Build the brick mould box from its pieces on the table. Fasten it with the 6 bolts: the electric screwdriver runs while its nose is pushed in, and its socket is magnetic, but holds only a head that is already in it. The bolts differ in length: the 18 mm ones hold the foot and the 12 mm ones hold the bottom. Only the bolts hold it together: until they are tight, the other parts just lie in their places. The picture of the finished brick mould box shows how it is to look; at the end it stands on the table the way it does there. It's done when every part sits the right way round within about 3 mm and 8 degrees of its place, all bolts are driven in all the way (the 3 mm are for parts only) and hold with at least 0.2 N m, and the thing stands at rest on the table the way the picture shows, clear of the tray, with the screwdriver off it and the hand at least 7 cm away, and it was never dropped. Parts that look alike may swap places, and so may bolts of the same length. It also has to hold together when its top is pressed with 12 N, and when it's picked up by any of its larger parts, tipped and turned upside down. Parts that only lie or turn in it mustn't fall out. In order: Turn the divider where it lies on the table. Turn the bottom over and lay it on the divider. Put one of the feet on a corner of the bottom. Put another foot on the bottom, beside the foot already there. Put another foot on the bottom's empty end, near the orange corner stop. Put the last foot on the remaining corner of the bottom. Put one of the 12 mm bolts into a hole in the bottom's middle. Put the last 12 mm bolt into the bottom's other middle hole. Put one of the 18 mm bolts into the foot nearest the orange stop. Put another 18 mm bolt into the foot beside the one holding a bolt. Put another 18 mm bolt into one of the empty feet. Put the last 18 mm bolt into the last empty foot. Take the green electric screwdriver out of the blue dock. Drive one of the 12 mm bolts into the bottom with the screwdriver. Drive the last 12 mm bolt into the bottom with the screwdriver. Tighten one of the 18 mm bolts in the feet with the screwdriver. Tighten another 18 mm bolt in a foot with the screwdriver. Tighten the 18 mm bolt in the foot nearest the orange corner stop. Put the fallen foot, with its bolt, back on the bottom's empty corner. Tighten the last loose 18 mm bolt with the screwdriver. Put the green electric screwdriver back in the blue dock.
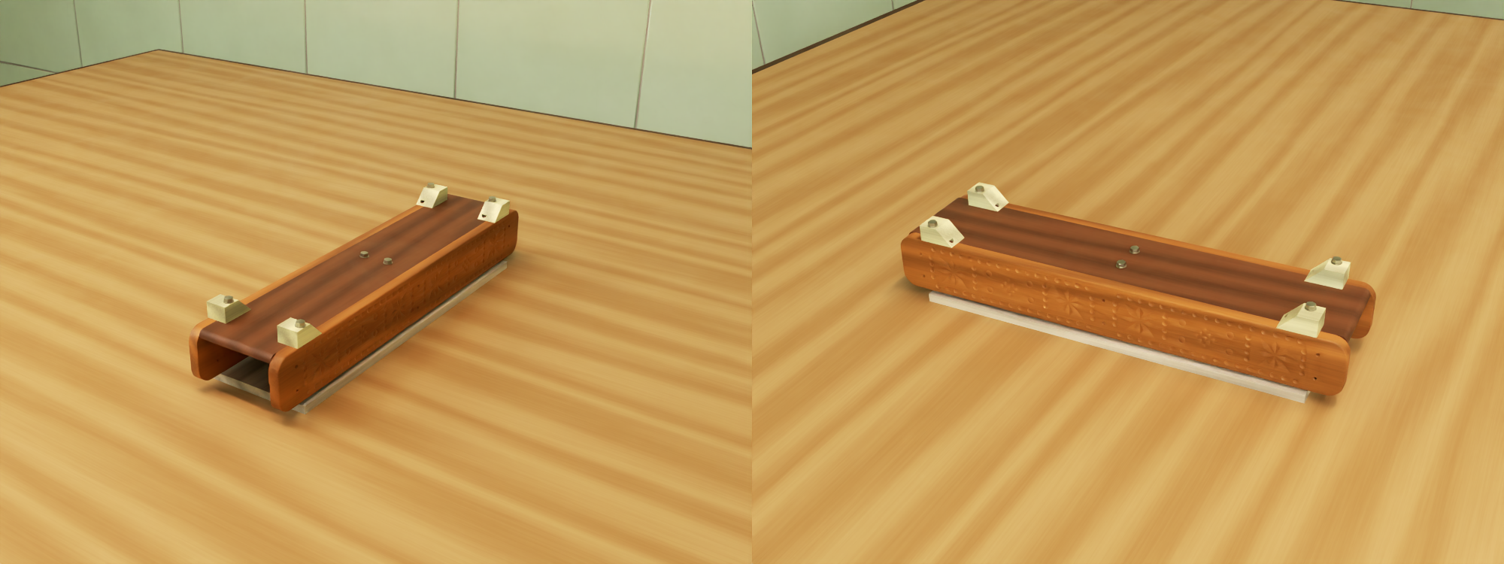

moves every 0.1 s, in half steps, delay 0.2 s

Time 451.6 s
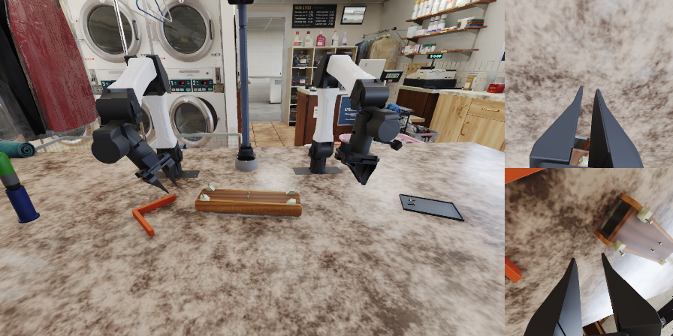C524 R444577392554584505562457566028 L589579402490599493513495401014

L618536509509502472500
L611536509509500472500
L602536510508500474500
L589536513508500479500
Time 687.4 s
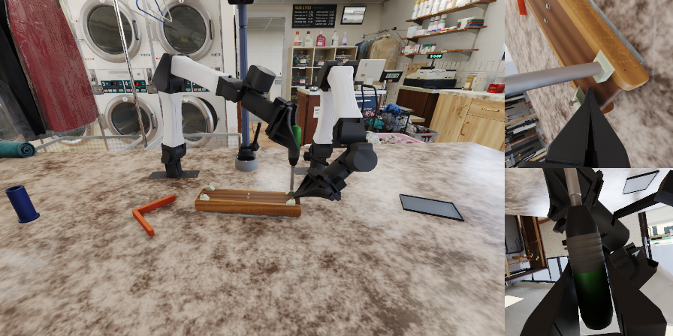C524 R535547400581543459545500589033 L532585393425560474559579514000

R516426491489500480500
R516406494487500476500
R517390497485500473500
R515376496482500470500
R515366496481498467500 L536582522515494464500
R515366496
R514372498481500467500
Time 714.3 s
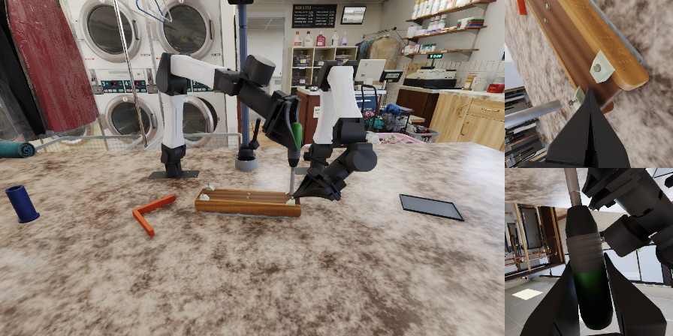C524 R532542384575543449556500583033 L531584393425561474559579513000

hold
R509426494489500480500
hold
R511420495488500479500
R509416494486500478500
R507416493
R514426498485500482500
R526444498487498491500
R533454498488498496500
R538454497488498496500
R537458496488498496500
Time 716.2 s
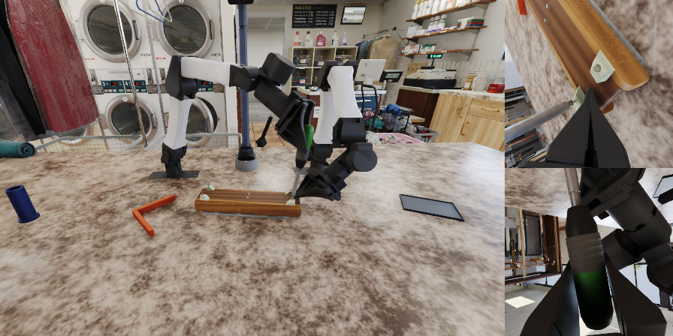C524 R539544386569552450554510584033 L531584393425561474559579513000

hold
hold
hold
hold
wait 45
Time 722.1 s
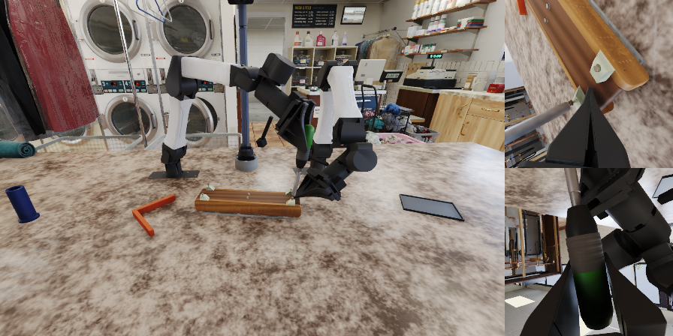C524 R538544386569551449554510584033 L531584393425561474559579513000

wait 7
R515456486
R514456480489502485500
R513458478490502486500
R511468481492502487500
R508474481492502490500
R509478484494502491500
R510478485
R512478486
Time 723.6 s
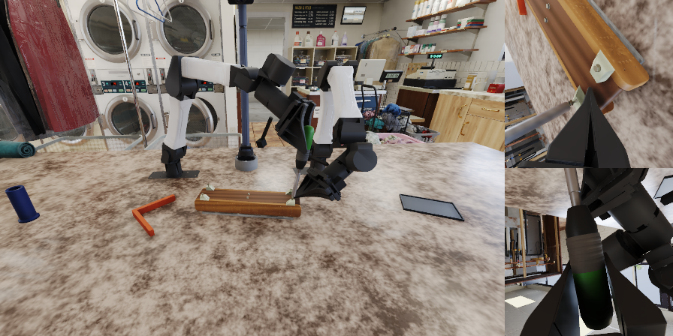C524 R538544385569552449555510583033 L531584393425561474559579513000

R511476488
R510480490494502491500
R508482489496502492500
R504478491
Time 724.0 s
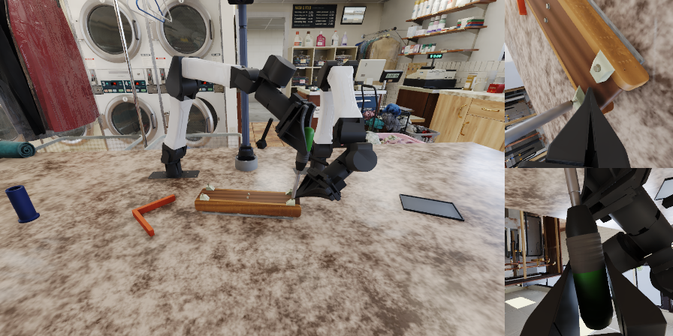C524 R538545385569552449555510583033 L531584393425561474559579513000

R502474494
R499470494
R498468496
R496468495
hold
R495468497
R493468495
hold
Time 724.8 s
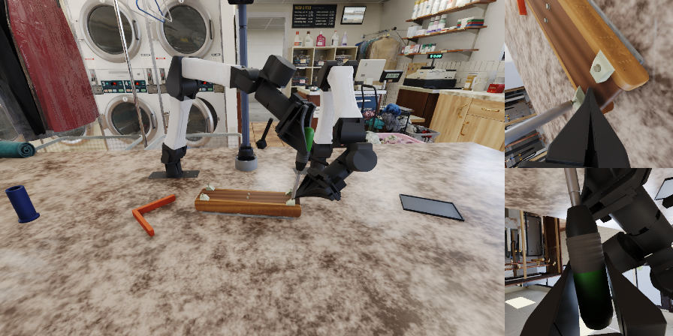C524 R538545385569552449555510583033 L531584393425561474559579513000

hold
hold
hold
hold
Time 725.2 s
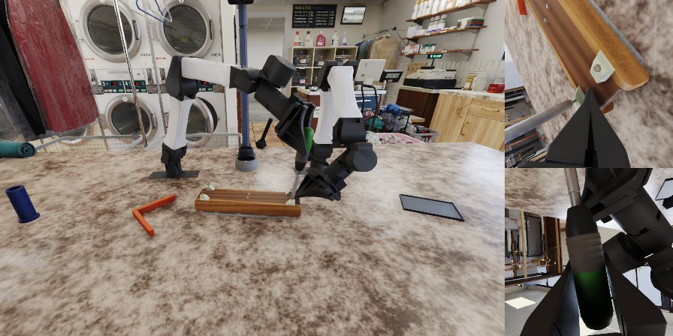C524 R538545385568552449555510583033 L531584393425561474559579513000

hold
hold
hold
hold
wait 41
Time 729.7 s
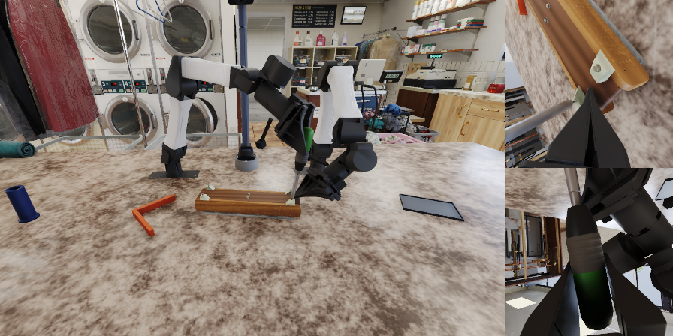C524 R538545384568552449555510583033 L531584393425561474559579513000

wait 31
R496464495495502487500
R492462494494502484500
R487464494494502481500
R485466494497502481500
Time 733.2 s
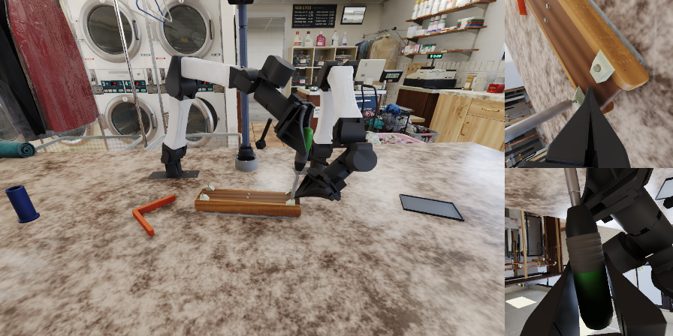C524 R537545384569551449555509583033 L531584393425561474559579513000

R481470492498502479500
R480474493500502478500
R480478493499500480500
R482482495500500483500
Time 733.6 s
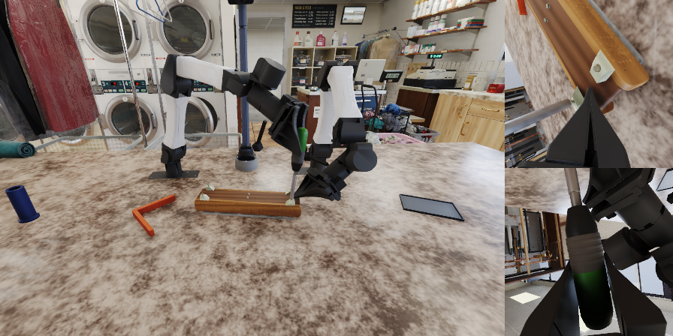C524 R534545384572546449556504582033 L531584393425561474559579513000

R484484499500500486500
R487486501501500488500
hold
R496488502
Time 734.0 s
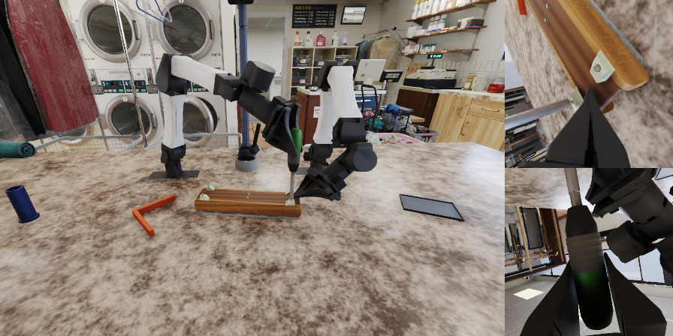C524 R532545383575542449556499583033 L531584393425561474559579513000

hold
hold
hold
hold
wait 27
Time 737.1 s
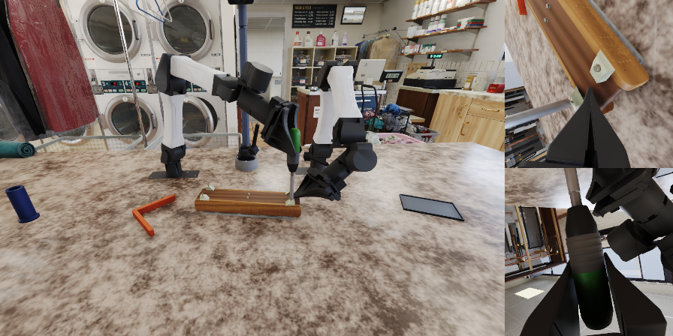C524 R531545383576541449556499583033 L531584393425561474559579513000

hold
hold
hold
hold
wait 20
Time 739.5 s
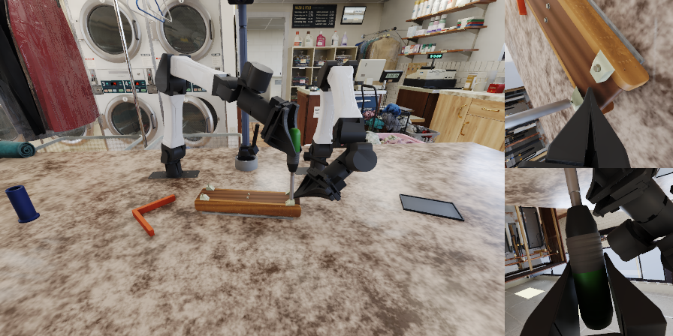C524 R531545383576541449556499583033 L531584393425561474559579513000

hold
hold
hold
hold
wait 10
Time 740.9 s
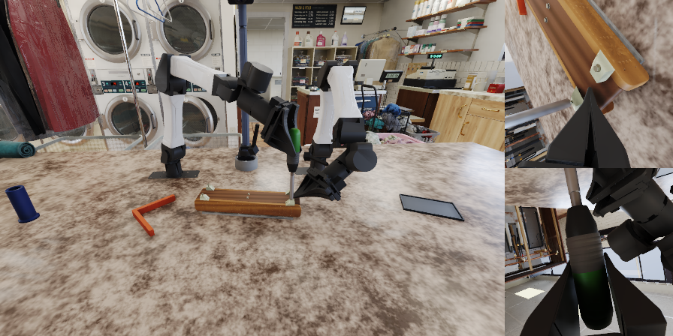C524 R531545383576541449556499583033 L531584393425561474559579513000

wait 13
R498486503
R502466501495500489500
R507440497490500483500
R505428496487500481500
R505426496
R502422497487500481500
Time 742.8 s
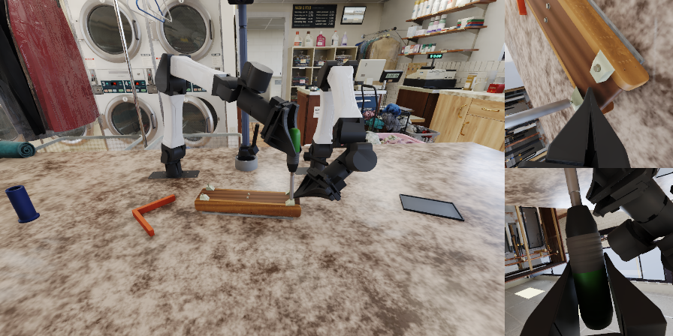C524 R531545383576541449556499583033 L531584393425561474559579513000

R501420498486500478500
R504420501
R506424499
R506430495
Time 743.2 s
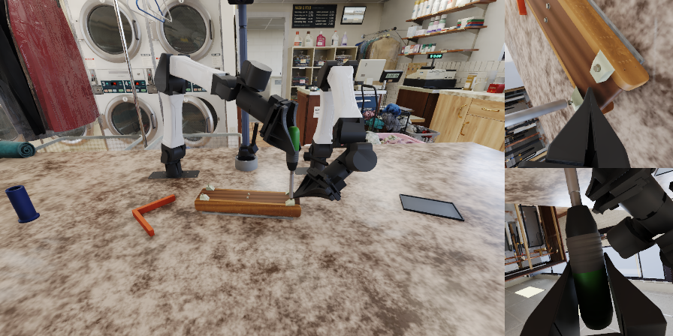C524 R531543383576540449556499583033 L531584393425561474559579513000

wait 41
R508430496
R500416497 L531572519513494470500
R489400502485498482500 L523560516512496476500
R467398519488498486500 L516546511509496484500
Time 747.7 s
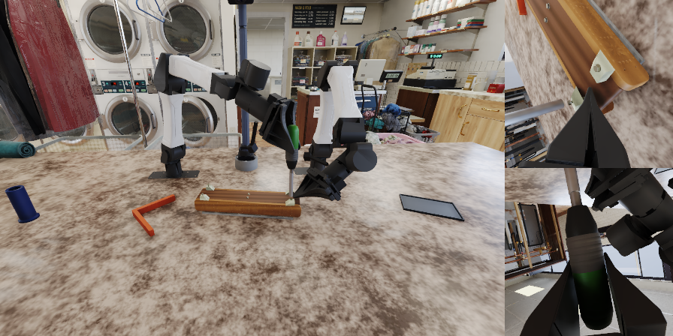C524 R530543383576539448557499582033 L531584393425560474559579513000

R447402531489500488500 L509534509507498490500
R429408543489500488500 L503514502503500495500
R422422548489498488500 L501496496498500499500
R432440545 L499484494496500499500
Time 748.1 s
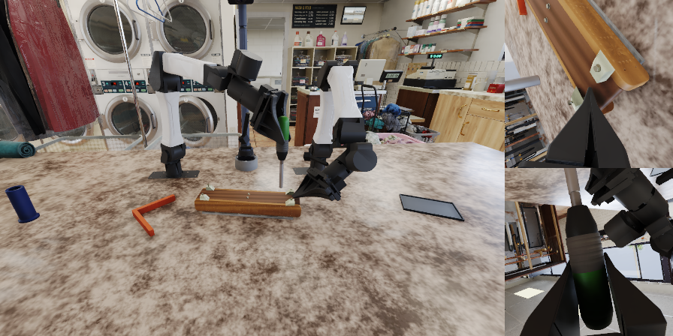C524 R520536389575541449556499583033 L531584393424560474558580513000

R445452540491498491500 L498474496
R461460529 L497460491505494496500
R472462519 L493450485517486493514
R485460511 L488456482535476485508
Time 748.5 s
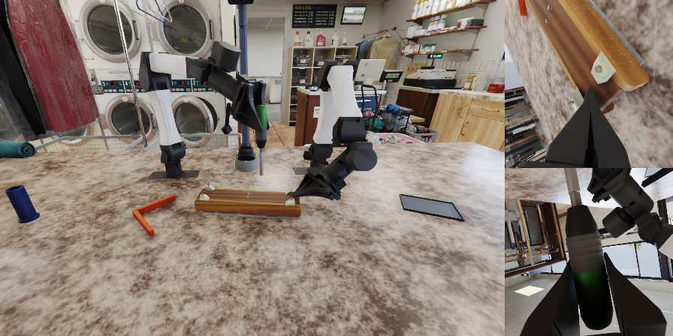C524 R509533397575543450556500583033 L531582393424560475559580515000

R495456504 L484474484548466480511
L483484486554460475500
L486492485555456473505
L489496485552456471500
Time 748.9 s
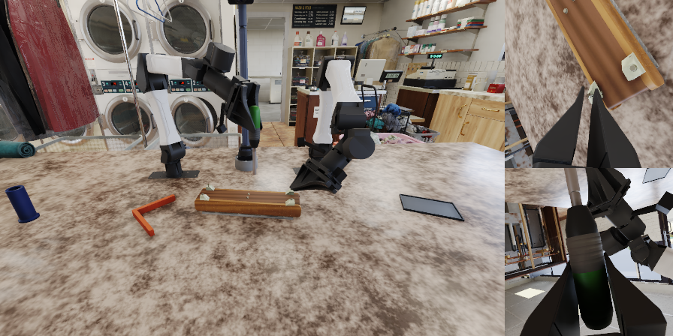C524 R506534399575543450556500583033 L529575390436574480560564547011

L492498487549454468505
L492498490544452465500
L496496492538450463506
L499498492532450461500
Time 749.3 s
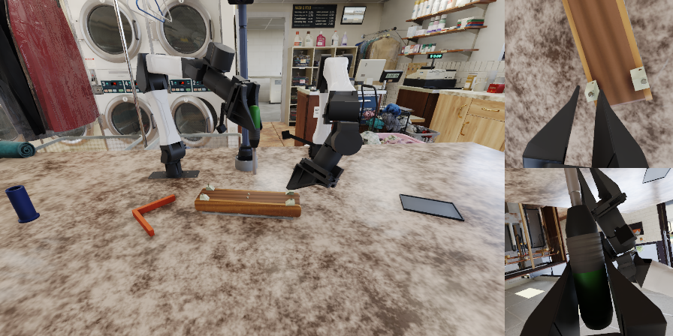C524 R506534399575543450556500583033 L527574388457590490550533580021

L503502492527452461505
L505506493521458463500
L506508495515464469500
L506510495508472474500
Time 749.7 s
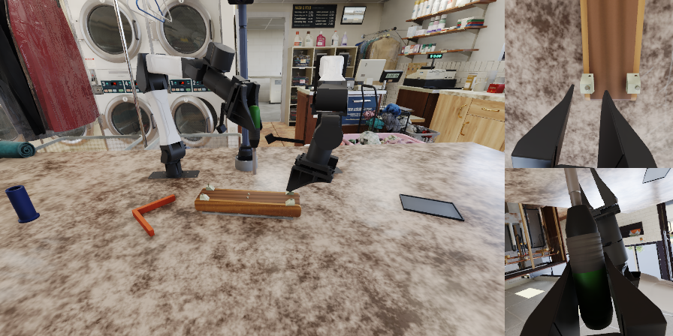C524 R506534399575543450556500583033 L527574387482598498527507596032

L506512495505480482500
L504518498505486486500
L503522500502490490500
L502522501503494492500
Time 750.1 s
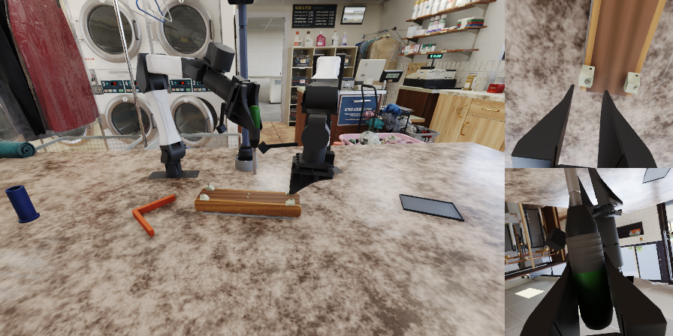C524 R506534399575543450556500583033 L529576386495600500513501599032

L500522503
L499522504
hold
hold
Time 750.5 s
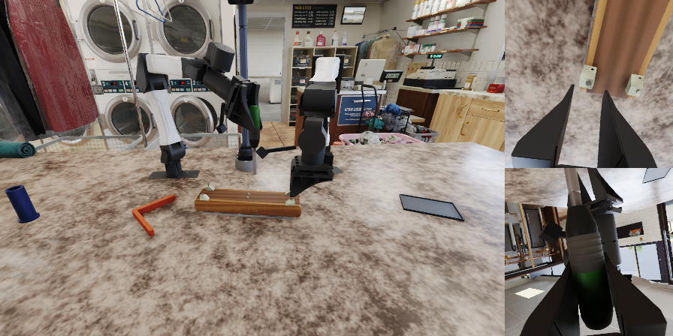C524 R506534399575543450556500583033 L529578386497600500511500599032

L502512501
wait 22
L499516502
L499524502
L498532503
L498534503501500496500
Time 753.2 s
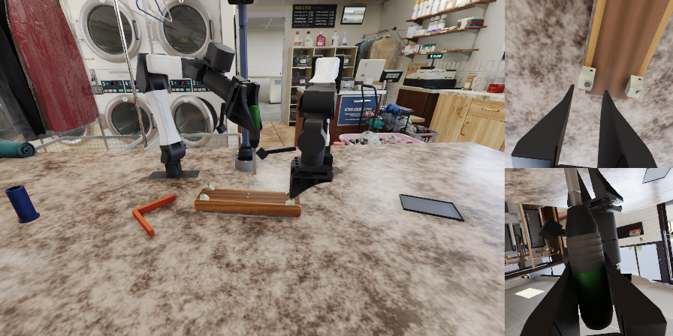C524 R506534399575543450556500583033 L529578386497600500511500599032

L497530500
L498528499502498497500
L501526498502498497496
L502524501
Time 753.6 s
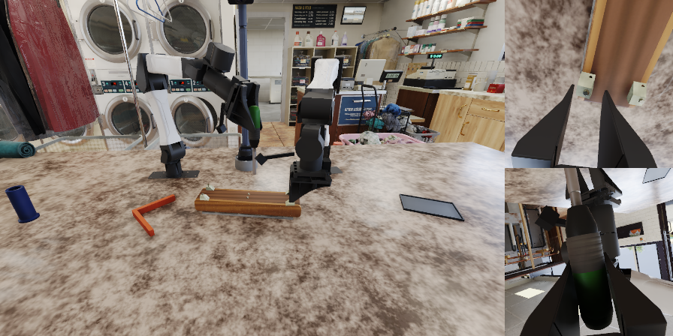C524 R506534399575543450556500583033 L528583386498600500511500599032

L502520501
hold
hold
L500512503503500500472
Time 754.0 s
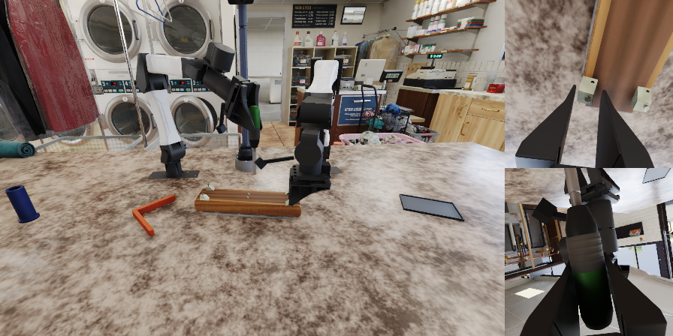C524 R506534399575543450556500583033 L529585386499600500511500599028

hold
hold
L499512502
hold
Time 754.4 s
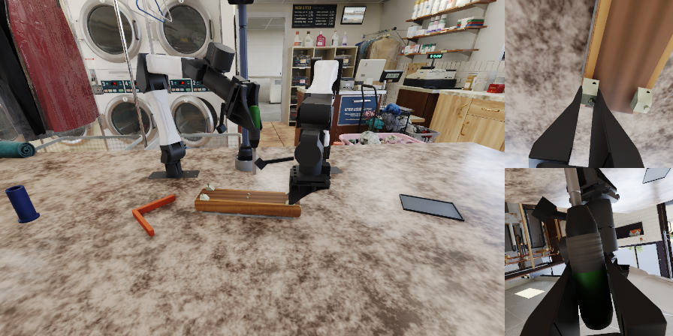C524 R506534399575543450556500583033 L529585386499600500511500599015

hold
L500510500501500498500
L500510500501504498500
L502508497498508499500
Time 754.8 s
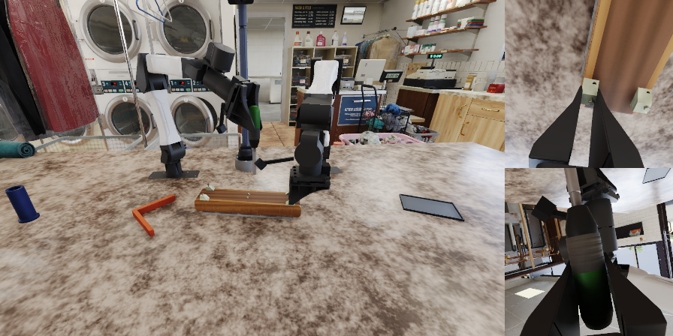C524 R506534399575543450556500583033 L529585386499600500511500599015

L501504498498504499500
L500500503498494499500
L503508502500492497500
L506518502502498497500
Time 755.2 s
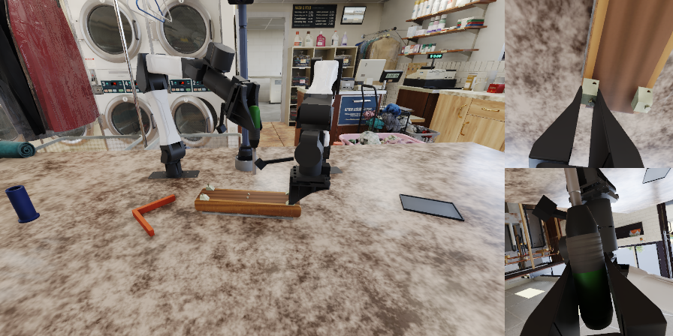C524 R506534399575543450556500583033 L529585386499600500513501599015

L504510501501504498500
L502498501500504500515
L500496500
L500496500
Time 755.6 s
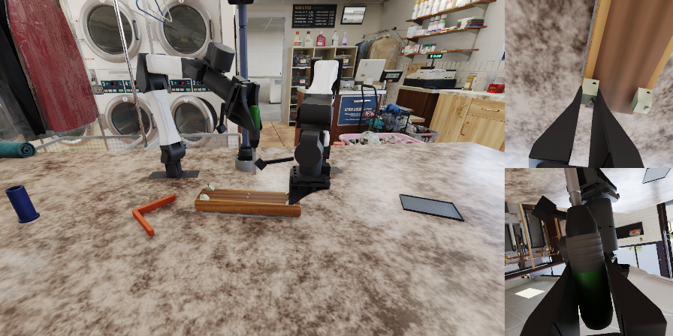C524 R506534399575543450556500583033 L529585386499600500512500599016

hold
hold
L501492496497500500500
L501488496
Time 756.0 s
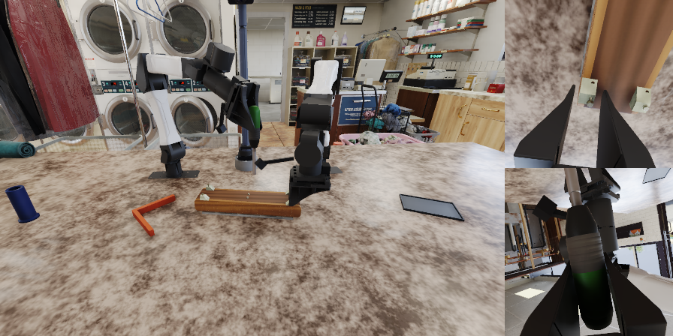C524 R506534399575543450556500583033 L529585386499600500512500599030

L500480497494502501500
L500472497
L503462495494500501500
L503456495
L503458495
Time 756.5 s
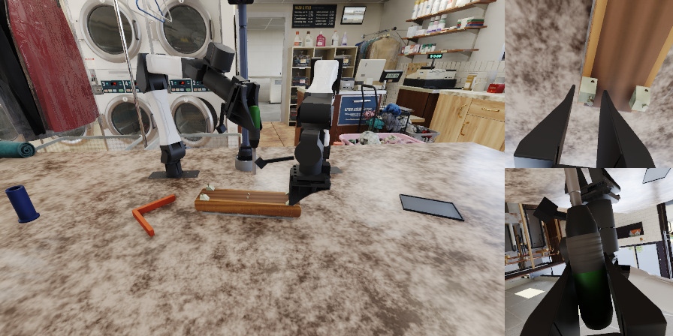C524 R506534399575543450556500583033 L529583386499600500512500599030

L503464495
hold
hold
hold
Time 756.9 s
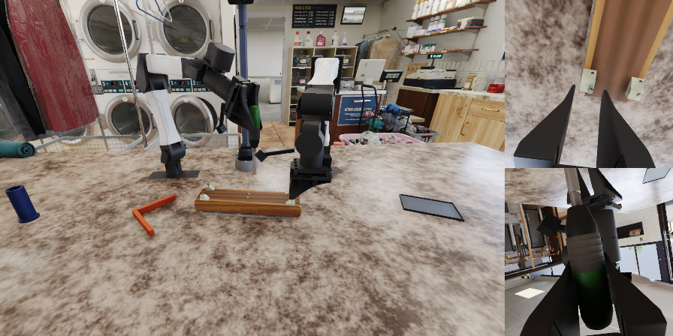C524 R506534399575543450556500583033 L529579386499600499512501599030

R505454496
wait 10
L504484498
hold
hold
L503486495497500500500
hold
L502486497
hold
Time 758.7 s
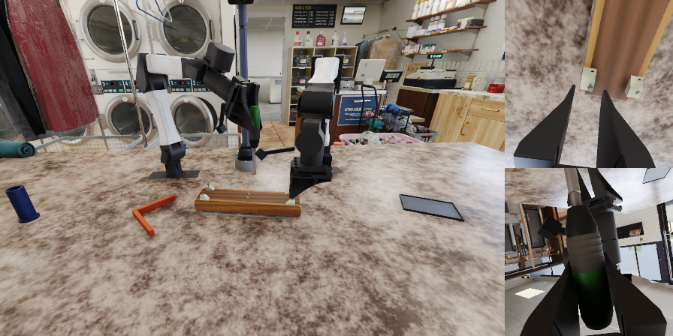C524 R506534399575543450556500583033 L529578386499600499512501599030

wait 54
L504486498
L504480498497500500500
L501470498497496505500
L496456499498484513500
L489444502501470527500
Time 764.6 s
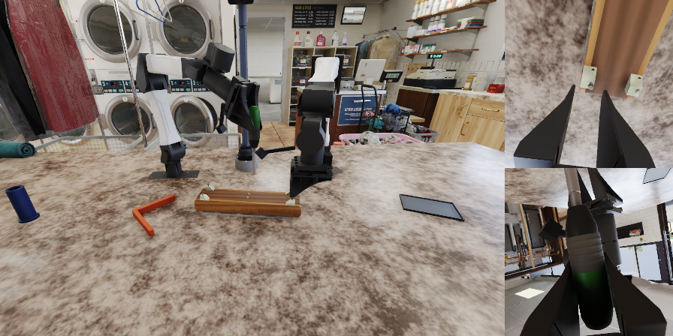C524 R506534399575543450556500583033 L529577386499600499511501599030

L484442506502458543500
L484448513498460552503
L481464523488482552500
L478476528475510546495
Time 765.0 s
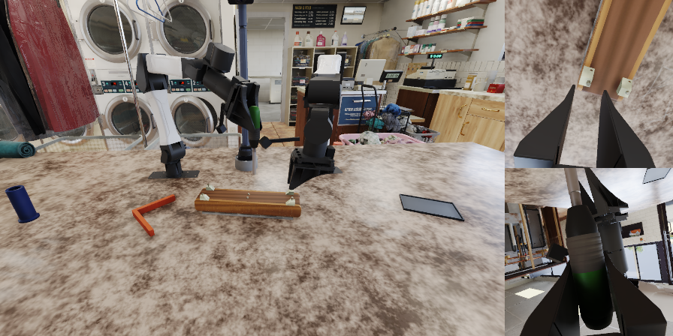C524 R506534399575543450556500583033 L527569386479598498492500600030

L476488534464536531500
L477494540458554515500
L485496539456560504500
L489498536454564500495
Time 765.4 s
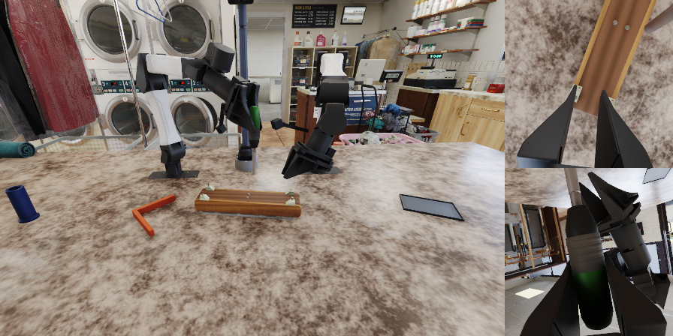C524 R506534399575543450556500583033 L523566392455588487501514599026

L492502536453564497500
L495506535453564494500
L499508533454564492500
L501508530452564491496
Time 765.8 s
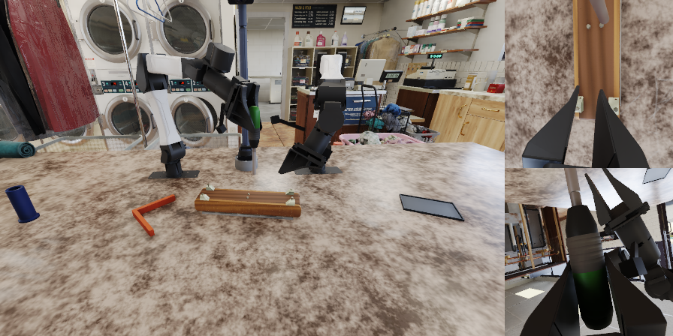C524 R506534399575543450556500583033 L521566398450585482538540583021

L504512525454562490500
L507514522452562488500
L509516516453560487500
L511516512451560486496
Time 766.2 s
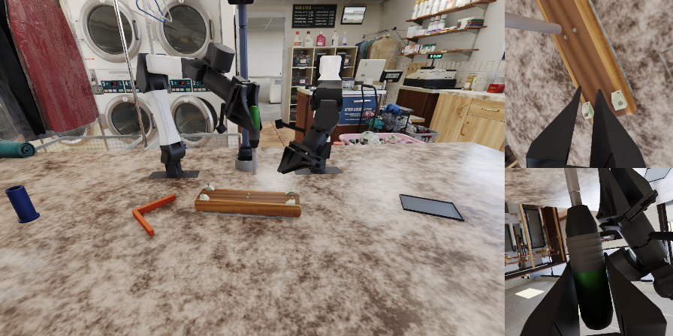C524 R506534399575544450556500583033 L522568402448583478566555552017

L513516509453560484500
L515516506451560483500
L513514502451560483500
L513512499451560483496
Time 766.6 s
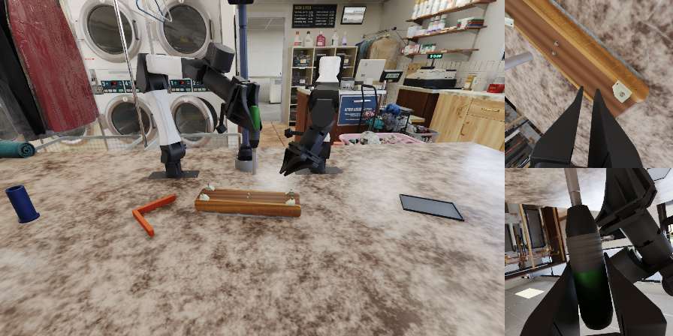C524 R506534399575544450556500583033 L524571405447581475582556506013

L511512495452558481500
L513512492452558481500
L511510488450558480500
L510506485450556480500
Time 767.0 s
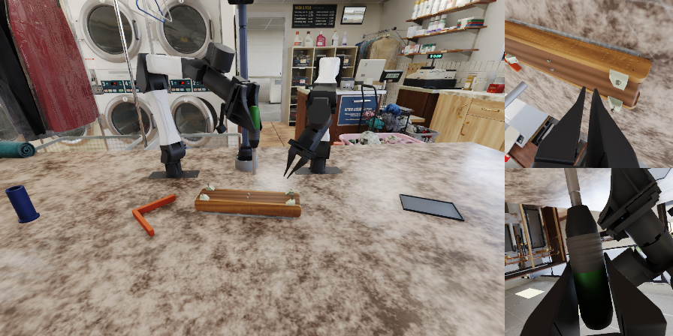C524 R506534399575544450556500583033 L527574405445578471579539453009

L506504485450558480500
L506502485450558480497
L503500482449556479500
L501496481449554479495
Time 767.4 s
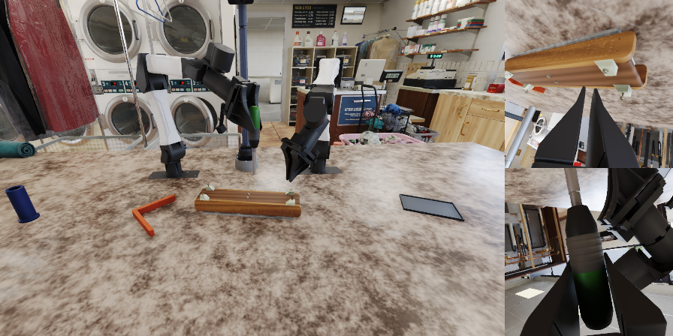C524 R506534399575544450556500583033 L528576402444576469561514422009

L496494478450554477500
L494492477448554476500
L492490480448554476500
L491488482448554476500
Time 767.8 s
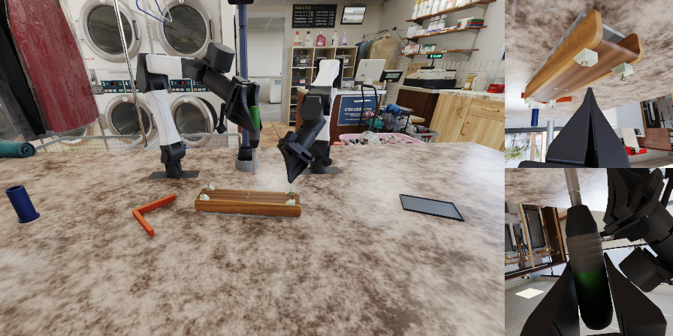C524 R506534399575544450556500583033 L528575398442574465525476406000

L488484479447552475500
L485484480447550475500
L481482485445550474500
R511452495488498489500 L479482488445550474500
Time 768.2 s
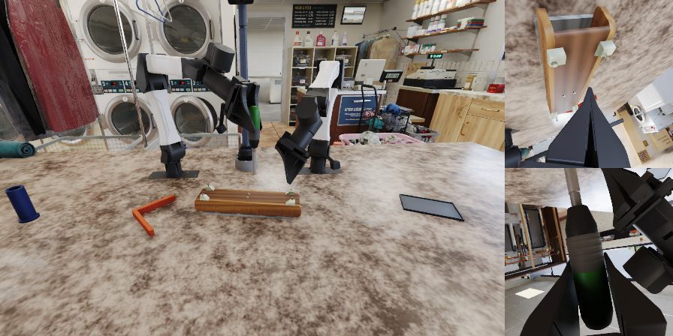C524 R506534399575544450556500583033 L527573394441571462488445417000

R527446489485496494500 L477482491443546473500
R545438480479494502500 L475486494445538474500
R568432472474490509500 L476498500452518478500
R584438466473486515500 L481516506462498488500
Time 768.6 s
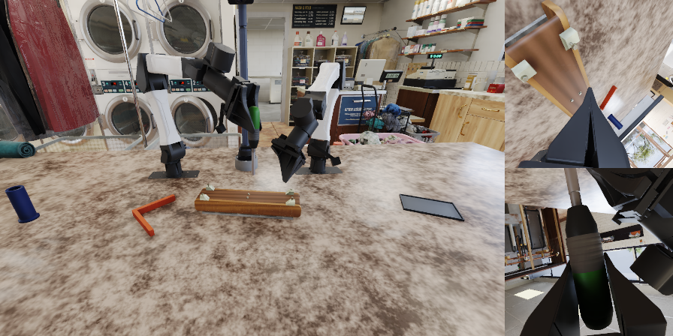C524 R507534399574546450555503584033 L523570392441567456455427449000

R600452462474488516500 L490540510477486498500
R609466459478492511500 L499552509488484504500
R610480455487500494500 L501550506495488504500
R599488452498508479500 L501542506
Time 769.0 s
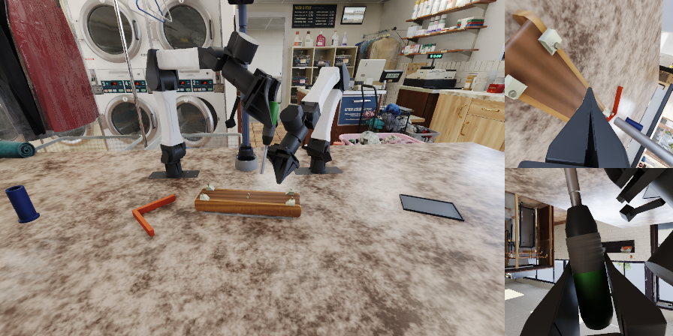C524 R521531394570552451546520586033 L520574393446561442450421465000

R578492452502512472500 L501528506
R559490458503512471500
R541492465501510474500
R529492469499508477500
